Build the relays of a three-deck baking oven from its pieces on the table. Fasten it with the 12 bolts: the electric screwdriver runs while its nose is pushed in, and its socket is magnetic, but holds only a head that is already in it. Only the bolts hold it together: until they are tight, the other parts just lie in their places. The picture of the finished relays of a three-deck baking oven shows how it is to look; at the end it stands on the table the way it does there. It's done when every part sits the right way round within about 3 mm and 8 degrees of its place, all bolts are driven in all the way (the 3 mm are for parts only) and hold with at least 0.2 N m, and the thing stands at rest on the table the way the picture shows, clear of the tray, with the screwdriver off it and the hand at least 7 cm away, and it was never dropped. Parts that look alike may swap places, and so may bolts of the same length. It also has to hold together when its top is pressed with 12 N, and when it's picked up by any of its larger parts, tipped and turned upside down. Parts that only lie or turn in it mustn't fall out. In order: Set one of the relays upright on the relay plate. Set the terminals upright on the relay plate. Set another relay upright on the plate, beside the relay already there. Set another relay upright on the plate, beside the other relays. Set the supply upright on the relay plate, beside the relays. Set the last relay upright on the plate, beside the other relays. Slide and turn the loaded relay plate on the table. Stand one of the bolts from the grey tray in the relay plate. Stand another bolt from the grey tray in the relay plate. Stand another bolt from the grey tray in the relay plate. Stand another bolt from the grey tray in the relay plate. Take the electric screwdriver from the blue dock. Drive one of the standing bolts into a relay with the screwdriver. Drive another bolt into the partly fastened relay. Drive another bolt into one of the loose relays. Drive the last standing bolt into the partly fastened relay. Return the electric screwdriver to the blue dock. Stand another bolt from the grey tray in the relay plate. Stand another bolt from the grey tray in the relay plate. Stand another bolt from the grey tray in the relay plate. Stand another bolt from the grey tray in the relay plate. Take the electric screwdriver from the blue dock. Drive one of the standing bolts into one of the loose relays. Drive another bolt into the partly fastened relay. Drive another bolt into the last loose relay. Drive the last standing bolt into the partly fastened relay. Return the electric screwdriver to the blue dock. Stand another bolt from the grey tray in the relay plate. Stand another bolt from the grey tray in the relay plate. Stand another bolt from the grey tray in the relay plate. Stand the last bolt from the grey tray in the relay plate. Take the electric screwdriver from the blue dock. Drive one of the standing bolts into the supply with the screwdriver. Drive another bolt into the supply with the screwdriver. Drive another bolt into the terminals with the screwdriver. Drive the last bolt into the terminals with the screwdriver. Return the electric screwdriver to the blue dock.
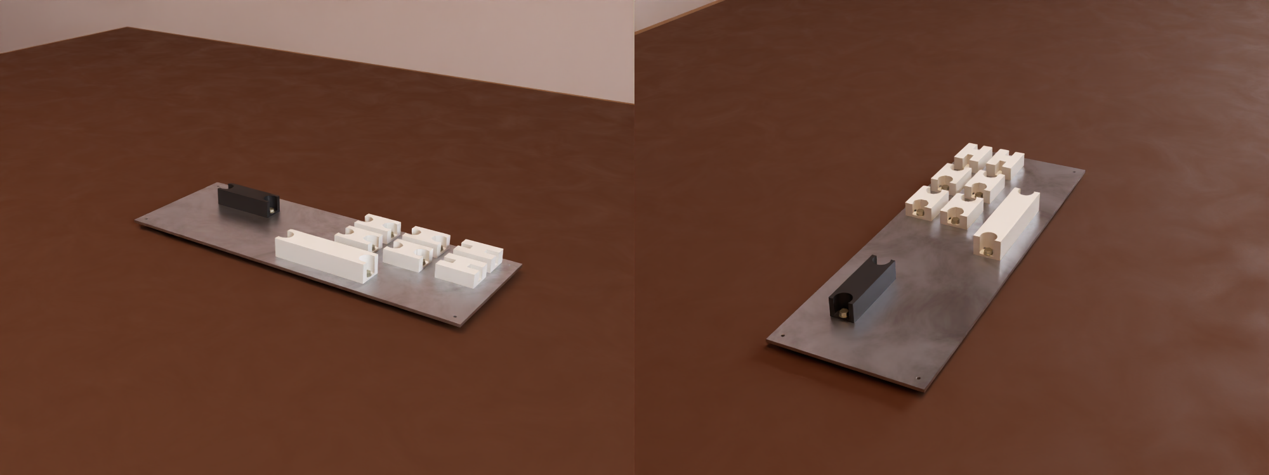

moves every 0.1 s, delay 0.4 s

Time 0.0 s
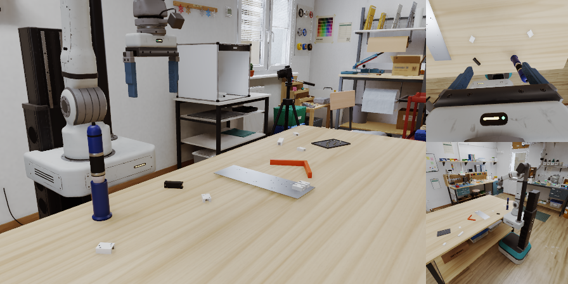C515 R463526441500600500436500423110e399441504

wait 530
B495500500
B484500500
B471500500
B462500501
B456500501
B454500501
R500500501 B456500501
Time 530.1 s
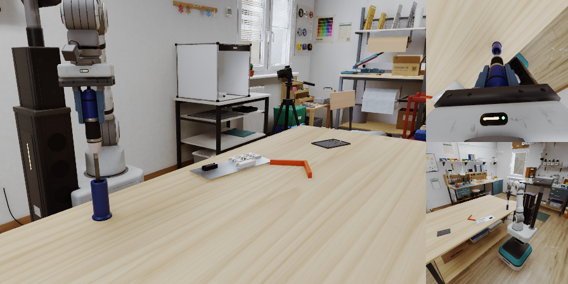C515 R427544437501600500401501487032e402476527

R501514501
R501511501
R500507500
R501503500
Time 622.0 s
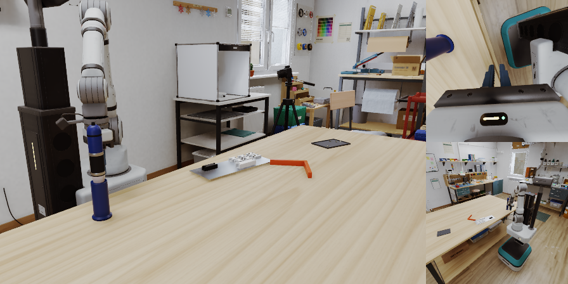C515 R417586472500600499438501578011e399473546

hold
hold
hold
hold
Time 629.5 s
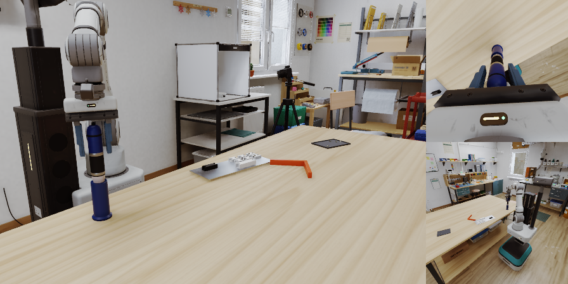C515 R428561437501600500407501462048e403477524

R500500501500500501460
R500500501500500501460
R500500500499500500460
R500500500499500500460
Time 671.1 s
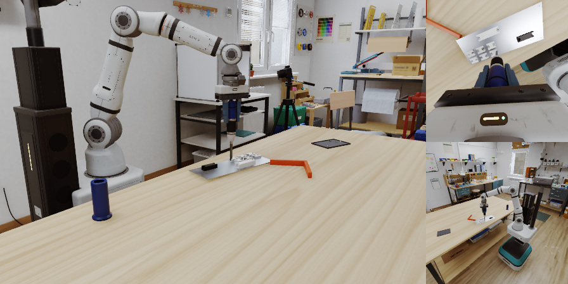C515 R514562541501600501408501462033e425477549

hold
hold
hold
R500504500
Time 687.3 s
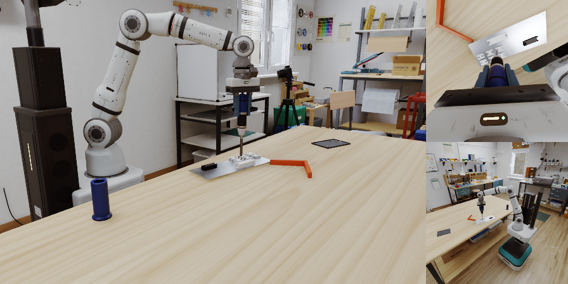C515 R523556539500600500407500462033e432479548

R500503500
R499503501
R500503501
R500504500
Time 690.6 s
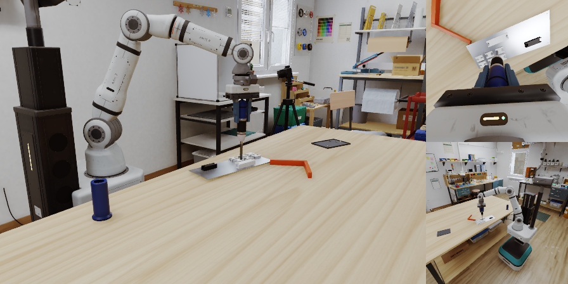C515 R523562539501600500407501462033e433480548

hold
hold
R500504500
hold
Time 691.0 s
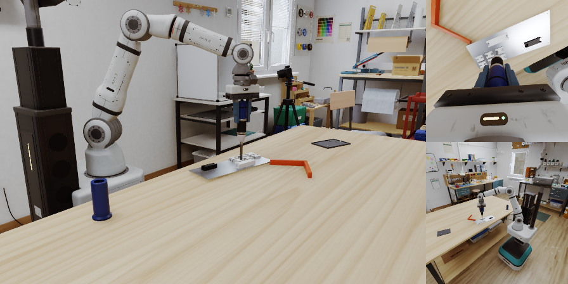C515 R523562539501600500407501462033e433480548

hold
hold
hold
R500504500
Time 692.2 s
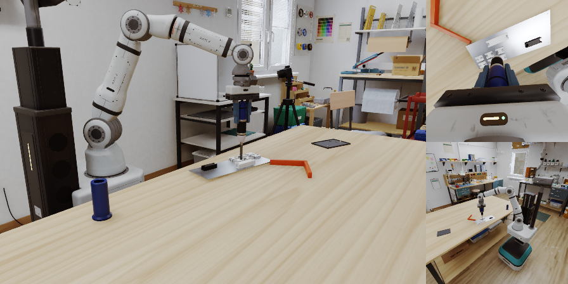C515 R523563539501600500407501462033e433480548

hold
hold
hold
hold
hold
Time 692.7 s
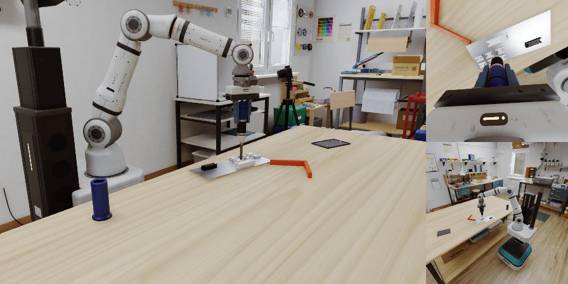C515 R523563539501600500407501462033e433480548

hold
R500502501
R499499501
R501499502500500501500
R503501504499500503500
R507502507497500505500
R510501510496500507500
R512502511495500508500
R514503511494500509500
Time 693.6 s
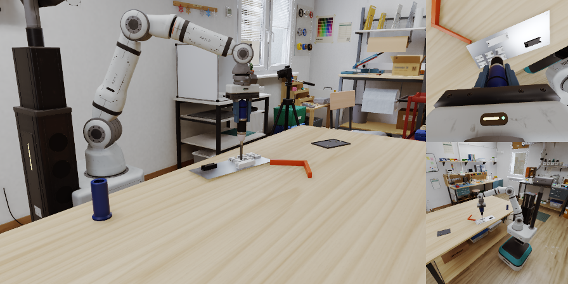C515 R524562539500600499407500462033e433480548

R514505511494500509500
R514506511493500509500
R513506511493500509500
R512506510493500509500
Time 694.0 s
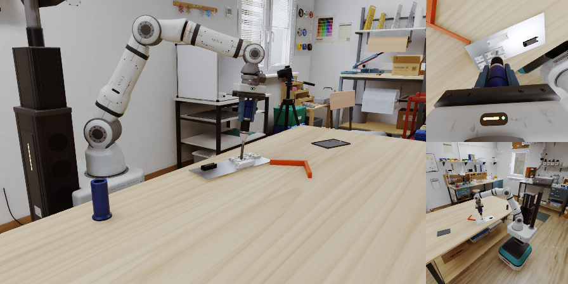C515 R528562543488599490408485463033e442484551

R510506508494500508500
R508506506495500506500
R504503504497500504500
R501499501
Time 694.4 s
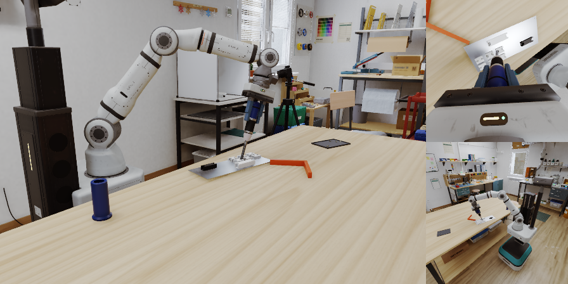C515 R533564547473594479412467465033e455492555

R500493501
R502487502
R503489502
R502494501
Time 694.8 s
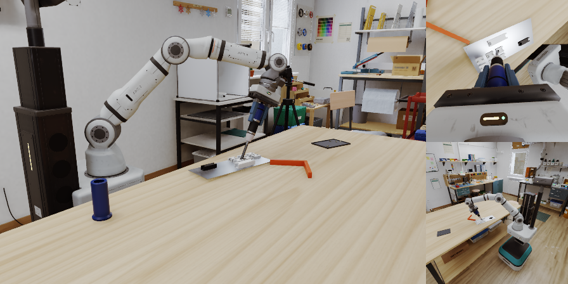C515 R536565549466590472415458468033e464500558

hold
hold
hold
hold
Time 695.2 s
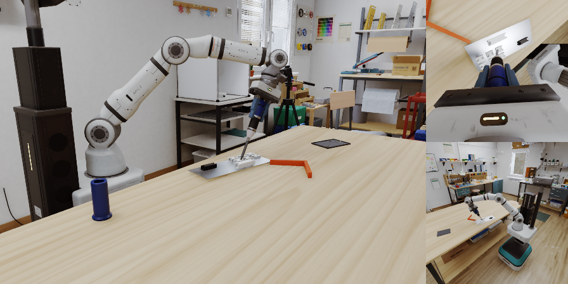C515 R537562550466590473415458468033e464500558

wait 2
R500497499
R500494499501500499500
R502490500504500495500
R504486501508500491500
R505485501511500486500
R505487502514500483500
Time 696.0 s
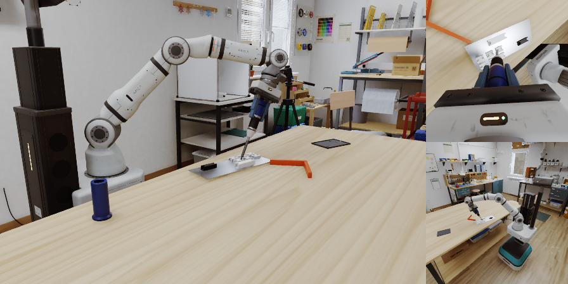C515 R537561550466590473415458468033e464500558

R505490502513500483500
R505494502511500486500
R504498502508500490500
R502500500505500494500
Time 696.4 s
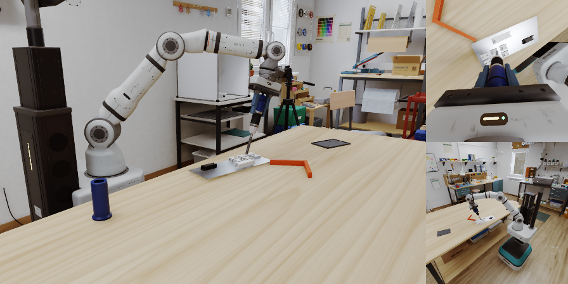C515 R539557550477596482411472464033e459495556

hold
R500500500
hold
hold
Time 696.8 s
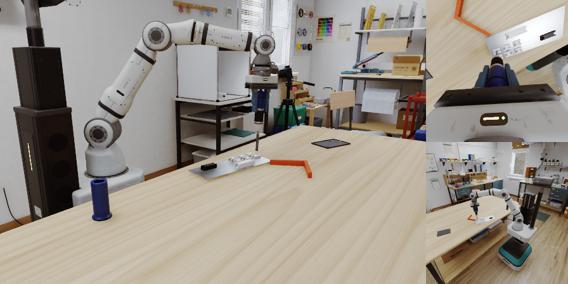C515 R541555551498600498408497462033e449488552

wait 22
R499500502
R498503503
R497505503
R498505503
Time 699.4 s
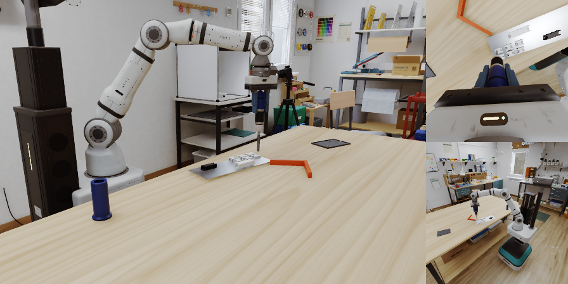C515 R541555551500600500408500462033e448487552

R499504502
R500502501
hold
R500499500
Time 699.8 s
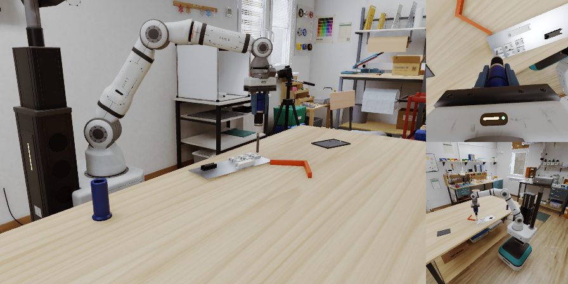C515 R540557552500600500408500462033e447487552

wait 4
R499500500
R499501499
R500502499
R500502500
R500501500500492500500
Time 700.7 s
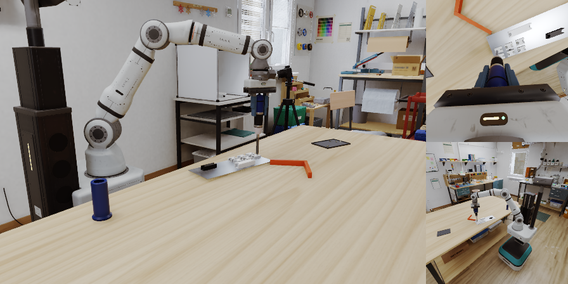C515 R540558552500600500408500462033e448487552

R500500500500479500500
R500501500500466500500
R500501500500457500500
R500500501500457500500
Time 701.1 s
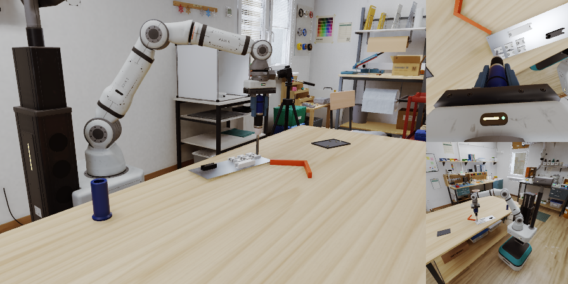C515 R540559552500600500408500462033e448487552

R500500500500462500500
R500501500500480500500
R500500500500506500500
R500500500500528500500
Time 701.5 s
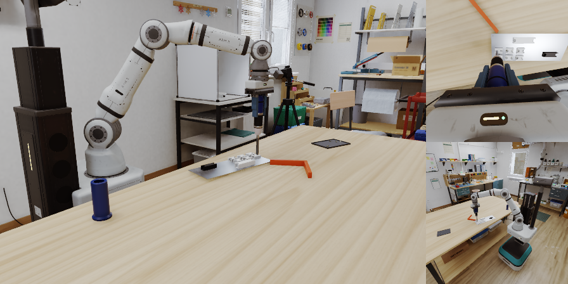C515 R540559552501600500433501426033e447487552

R500500500500541500500
R499499499500544500500
R499499500500540500500
R500499500500529500500
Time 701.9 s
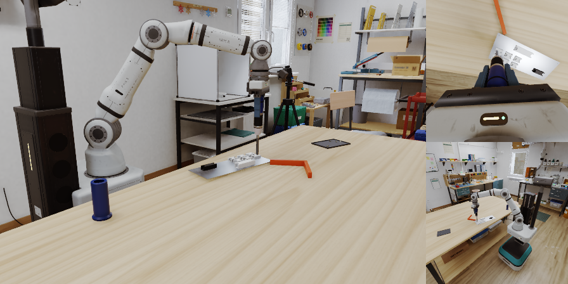C515 R540559552501600501456501410033e447487552

R500499500500515500500
hold
hold
hold
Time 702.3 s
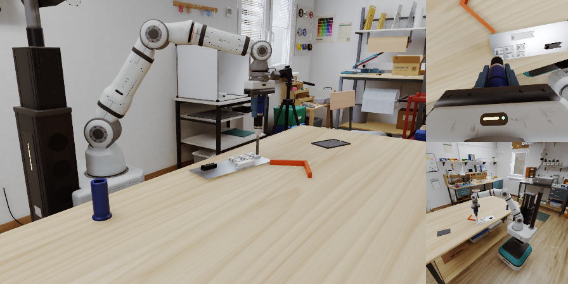C515 R540559552500600500413501450033e447487552

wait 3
R500495500
R500489500
R500487499
R499490499
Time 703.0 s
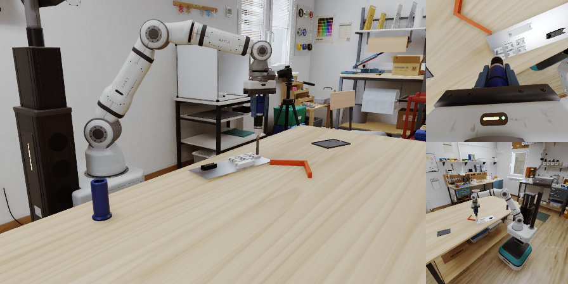C515 R540559552500600500408500462033e447487552

R494493495
R488494491
R481494485
R474496480
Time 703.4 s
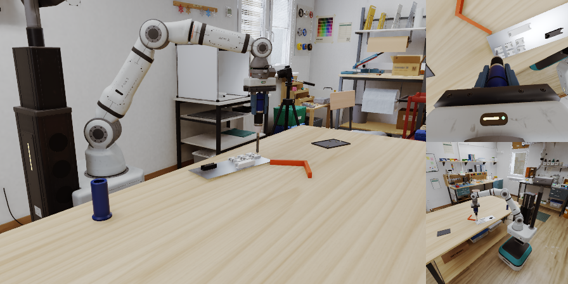C515 R540556552500600500408500462033e447487552

R469499476
R467500474
R471502477
R478503481
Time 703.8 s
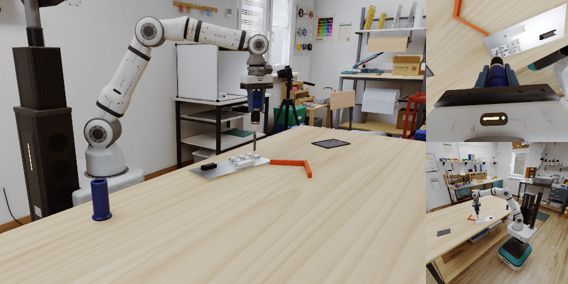C515 R536554548501600500408501462033e443484551

R486504488
R493503493
R497501498
hold
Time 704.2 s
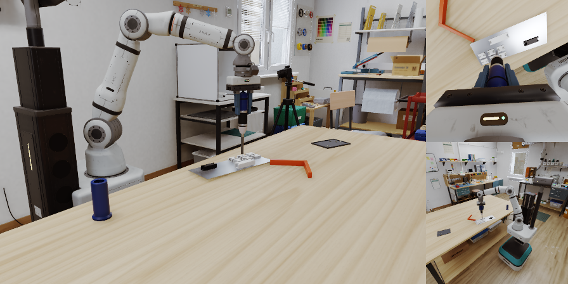C515 R523555538501600500408501462033e431479548

R499499500
hold
hold
hold
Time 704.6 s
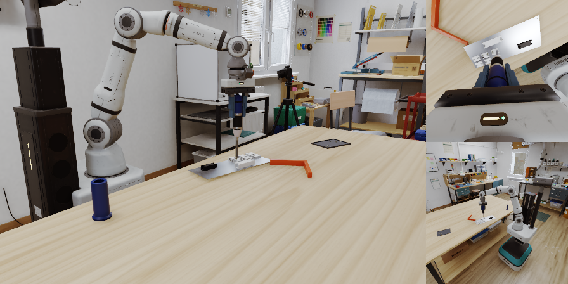C515 R519557535501600500408501462033e428478548

hold
hold
hold
hold
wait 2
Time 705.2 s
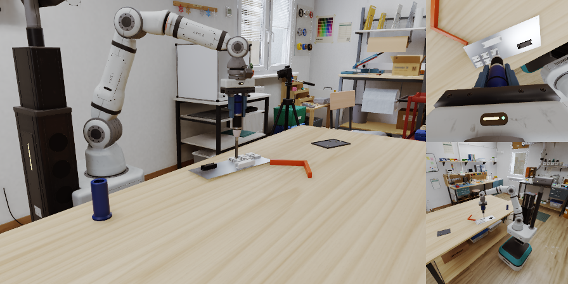C515 R519557535500600500408500462033e428478548

hold
hold
hold
hold
hold
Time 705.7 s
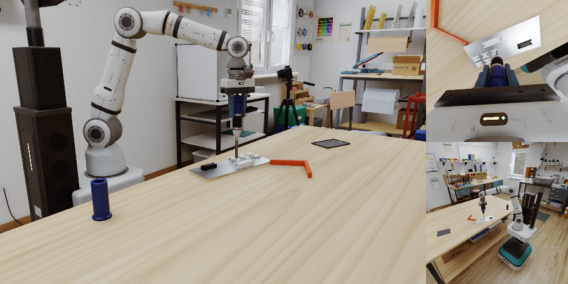C515 R519557535500600500408500462033e428478548

hold
hold
hold
hold
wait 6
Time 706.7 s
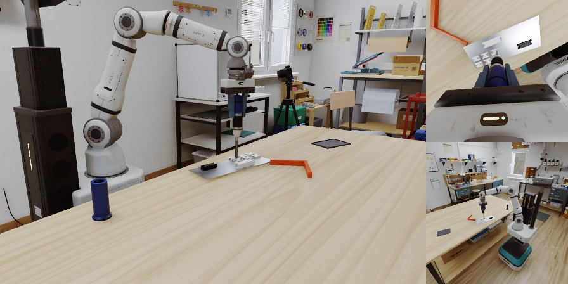C515 R519557535500600500408500462033e428478548

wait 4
R500500500
R499501500
R499503500
R499503499
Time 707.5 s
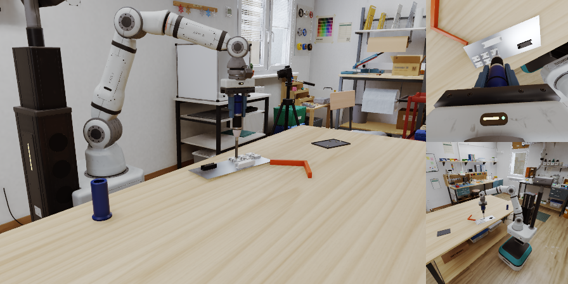C515 R519557535500600500408500462033e428478548

R499504499
R500505500
R500505500
R500505500
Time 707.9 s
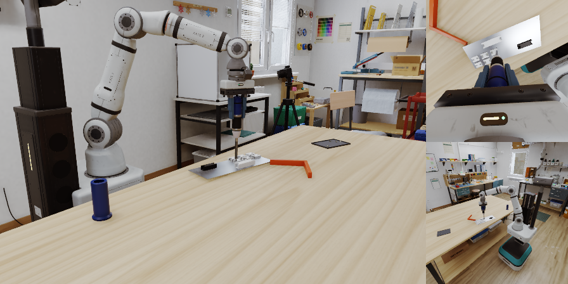C515 R518558535500600500408500462033e428478548

R500499500
hold
hold
hold
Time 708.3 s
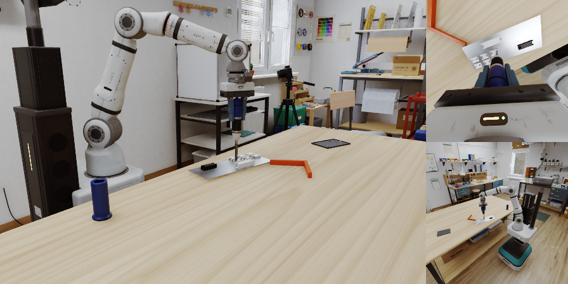C515 R518560535501600500408501462033e429478547

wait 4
R499499500
hold
R499500500
R500502500
R499504500
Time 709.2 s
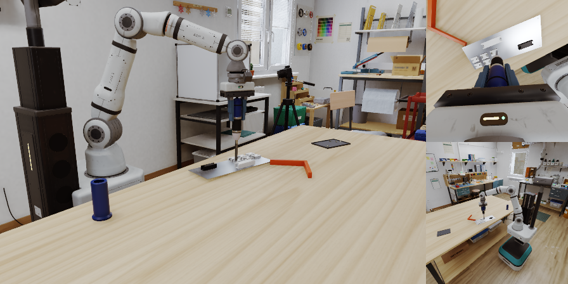C515 R518560535500600500408500462033e429478547

R500499500
hold
hold
hold
hold
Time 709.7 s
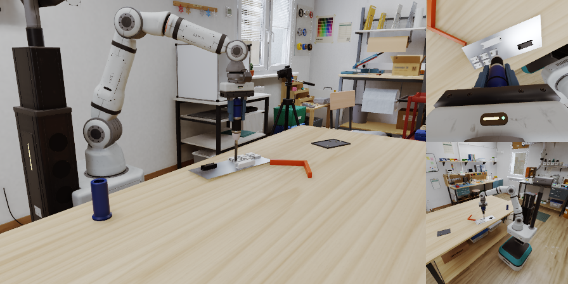C515 R518560535501600500408501462033e428478547

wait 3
R500498501
R501498501
R500500501
R500502500
R499503500
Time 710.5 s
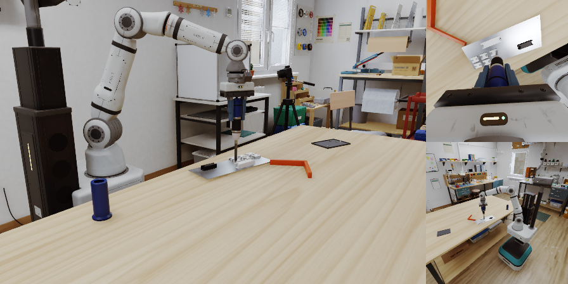C515 R518560535500600500408500462033e428478548

R500503500
R500502500
R500499500
hold
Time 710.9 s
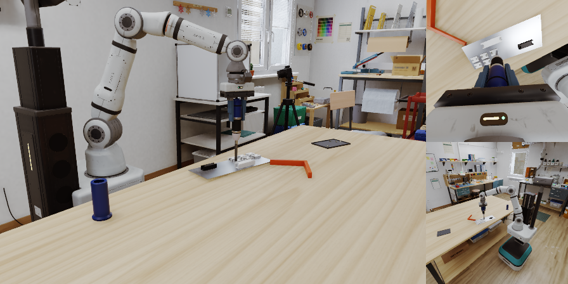C515 R518560535500600500408500462033e429478548

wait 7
R500501500
R500503500
R500504500
R500504500
hold
R500503500
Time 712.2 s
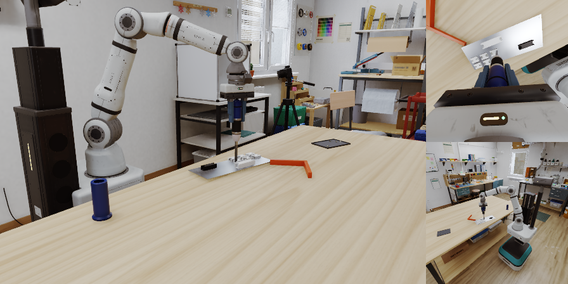C515 R518561535501600500408501462033e429478548

R500504500
hold
hold
hold
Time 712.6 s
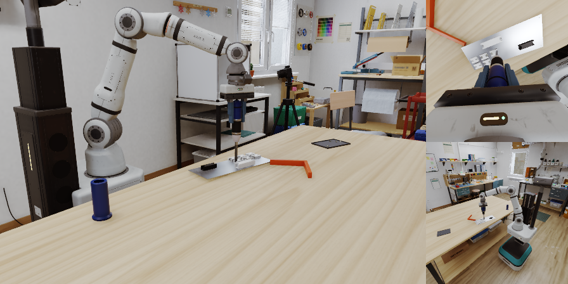C515 R518561535501600500408501462033e429478548

hold
R500504500
hold
hold
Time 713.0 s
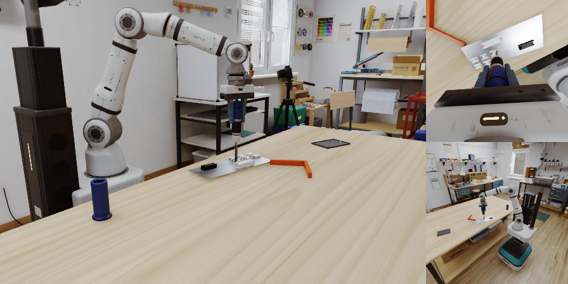C515 R518562535501600500408501462033e429478548

hold
R500504500
hold
hold
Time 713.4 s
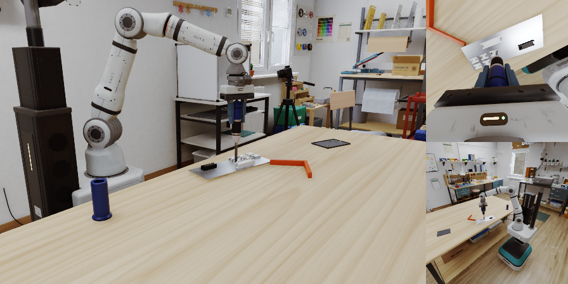C515 R518562535501600500408501462033e429478548

hold
R500504500
hold
hold
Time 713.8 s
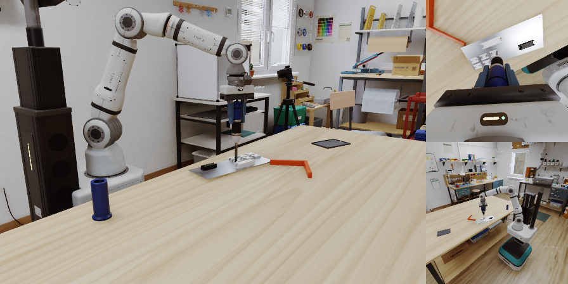C515 R518562535501600500408501462033e429478547

hold
R500504500
hold
hold
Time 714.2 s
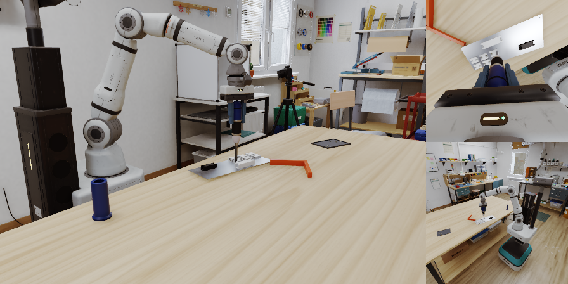C515 R518562535501600500408501462033e429478547

R500504500
hold
hold
hold
